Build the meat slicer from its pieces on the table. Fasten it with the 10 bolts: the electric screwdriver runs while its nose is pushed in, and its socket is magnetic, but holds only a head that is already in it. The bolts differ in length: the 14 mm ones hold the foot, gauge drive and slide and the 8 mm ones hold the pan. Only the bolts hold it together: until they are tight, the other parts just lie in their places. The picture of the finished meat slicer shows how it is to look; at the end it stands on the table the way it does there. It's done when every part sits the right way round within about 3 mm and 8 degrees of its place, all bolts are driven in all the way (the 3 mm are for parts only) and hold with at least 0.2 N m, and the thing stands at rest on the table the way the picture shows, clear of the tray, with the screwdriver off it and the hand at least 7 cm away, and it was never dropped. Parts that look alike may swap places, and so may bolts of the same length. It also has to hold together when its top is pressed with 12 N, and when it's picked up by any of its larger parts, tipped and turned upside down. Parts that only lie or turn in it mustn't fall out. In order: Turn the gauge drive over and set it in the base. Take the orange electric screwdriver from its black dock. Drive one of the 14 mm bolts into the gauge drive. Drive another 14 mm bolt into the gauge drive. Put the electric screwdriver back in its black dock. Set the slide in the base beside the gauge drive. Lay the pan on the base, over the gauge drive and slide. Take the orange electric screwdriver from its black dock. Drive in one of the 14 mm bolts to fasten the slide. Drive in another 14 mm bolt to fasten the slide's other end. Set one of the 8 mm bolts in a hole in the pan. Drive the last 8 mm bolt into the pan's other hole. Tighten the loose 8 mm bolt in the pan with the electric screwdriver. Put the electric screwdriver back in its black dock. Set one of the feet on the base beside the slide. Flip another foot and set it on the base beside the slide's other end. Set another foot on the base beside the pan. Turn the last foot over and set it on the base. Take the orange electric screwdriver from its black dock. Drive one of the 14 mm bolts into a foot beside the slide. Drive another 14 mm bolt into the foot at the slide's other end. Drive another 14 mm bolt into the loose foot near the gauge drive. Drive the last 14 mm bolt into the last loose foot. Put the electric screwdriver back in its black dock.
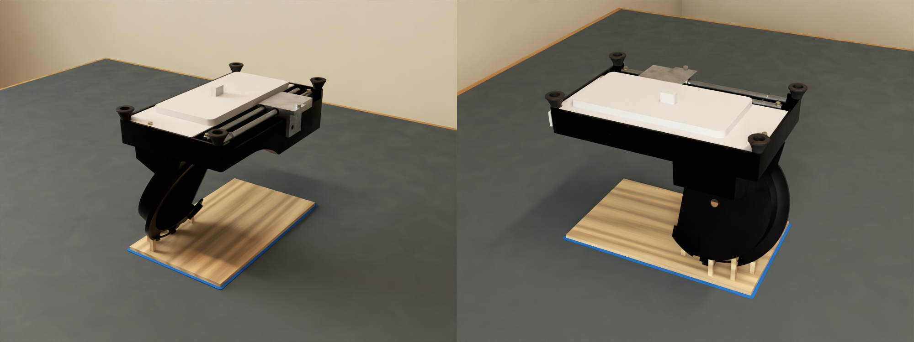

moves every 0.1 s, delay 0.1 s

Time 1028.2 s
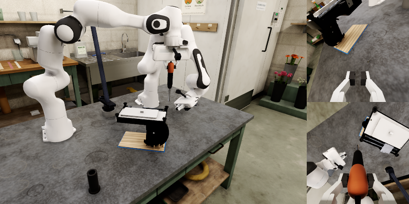C525 R519559485501600497404501473034e399510475 L539639522425544451469541586010e527510575

R470482466500496500500 L493505500495522485500
R468483468500496501500 L494504500495522486500
R469486471500495501500 L494504499495522487500
R472490472500496500500 L494505499494523487500
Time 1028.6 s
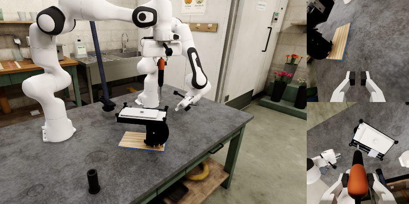C525 R505552472502600498406501466034e385504477 L537640522423557472507552585010e524510573

R478494478499497500500 L493505500493523488500
R485496485 L493505499493523489500
R492498492500499501500 L493505499493523489500
L493505499492523490500
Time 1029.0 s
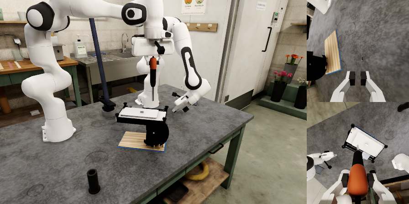C525 R498551465502600497407501463034e378502479 L534643522426567491544557570010e521509572

R499499499 L493504499492524490500
L494505499492523491500
L495505499492523491500
L495505500492524492500
